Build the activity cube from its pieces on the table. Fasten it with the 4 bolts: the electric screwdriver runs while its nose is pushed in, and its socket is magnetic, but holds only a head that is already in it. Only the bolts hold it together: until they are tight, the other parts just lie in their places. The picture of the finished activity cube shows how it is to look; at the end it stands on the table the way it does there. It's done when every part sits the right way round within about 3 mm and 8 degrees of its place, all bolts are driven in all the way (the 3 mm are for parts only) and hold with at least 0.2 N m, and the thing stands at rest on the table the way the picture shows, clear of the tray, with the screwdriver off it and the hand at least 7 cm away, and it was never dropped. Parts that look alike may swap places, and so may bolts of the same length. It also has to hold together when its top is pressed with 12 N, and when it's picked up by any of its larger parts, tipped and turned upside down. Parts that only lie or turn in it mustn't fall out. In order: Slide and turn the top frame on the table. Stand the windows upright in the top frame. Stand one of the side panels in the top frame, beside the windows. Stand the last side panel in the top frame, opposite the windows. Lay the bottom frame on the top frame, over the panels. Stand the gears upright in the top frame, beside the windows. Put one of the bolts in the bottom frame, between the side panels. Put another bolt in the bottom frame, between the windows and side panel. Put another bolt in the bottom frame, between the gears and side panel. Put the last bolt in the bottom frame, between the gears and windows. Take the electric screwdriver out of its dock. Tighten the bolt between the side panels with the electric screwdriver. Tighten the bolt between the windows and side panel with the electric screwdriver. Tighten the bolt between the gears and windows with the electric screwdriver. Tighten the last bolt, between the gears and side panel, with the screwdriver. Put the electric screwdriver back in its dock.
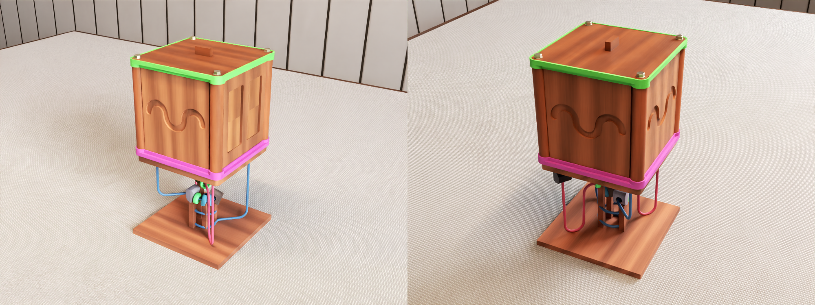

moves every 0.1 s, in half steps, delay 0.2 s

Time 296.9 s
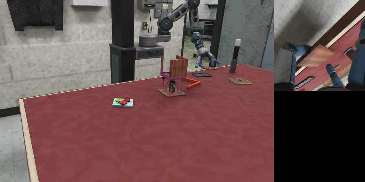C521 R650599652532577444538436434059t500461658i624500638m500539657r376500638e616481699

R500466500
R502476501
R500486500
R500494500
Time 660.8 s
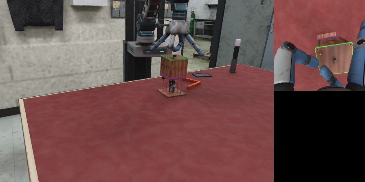C521 R554547503500600499553501585009t500486627i624500638m500514627r376500638e536474573

R516488499
R508496499
hold
hold
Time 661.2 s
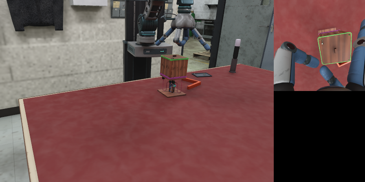C521 R560542503500600499553501585009t500486627i624500638m500514627r376500638e539475573

hold
hold
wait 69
B501500498
R491500499500502500500 B503500492
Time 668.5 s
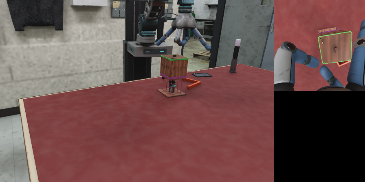C521 R560542503500600499553500585009t500486627i624500638m500514627r376500638e539475573

R477500494500504500500 B506500482
R460500491500506500500 B509500472
R450500491500508500500 B511500463
R449500493501508498500 B514499456
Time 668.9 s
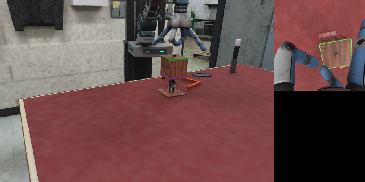C521 R551541499500600499558501582009t500486627i624500638m500515627r376500638e536475571

R452500495501508498500 B517499449
R456502496500508500500 B519499443
R463500501500506500500 B521499437
R465498505500506500500 B522498431
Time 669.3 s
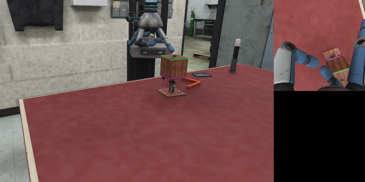C521 R516542490501600499573500568009t500486627i624500638m500515627r376500638e517475564

R466500503500506500500 B524498427
R472500505500504500500 B525498425
R483500503500502500500 B526498424
R487500505500502500500 B526498422
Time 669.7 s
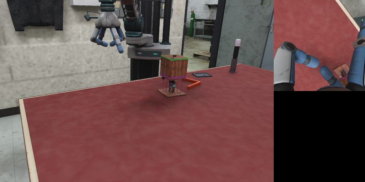C521 R470541488500600499589500547009t500486627i624500638m500515627r376500638e491475558

R489500505500502500500 B526498422
B525498423
B525498425
R507500497 B524498429
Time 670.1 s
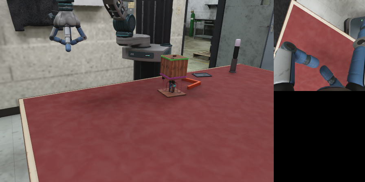C521 R425542496500600499597500522009t500486627i624500638m500515627r376500638e464475558

R511500491500498500500 B522498433
R518498485500496500500 B520498439
R520498482500496500500 B519498445
R523500477500494500500 B516499452
